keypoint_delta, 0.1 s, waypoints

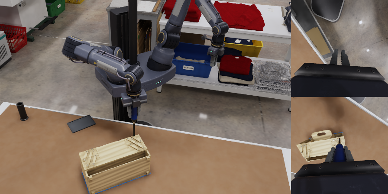R -39 887 1002, 0 100 0, 95 0 33, 30. L 418 874 1445, -1 100 0, 67 1 74, 11. Base. Camera 1186, 1 62 79, 100 -2 0

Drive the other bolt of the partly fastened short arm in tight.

R500499500527500509472500490 L498500501503499498503499499
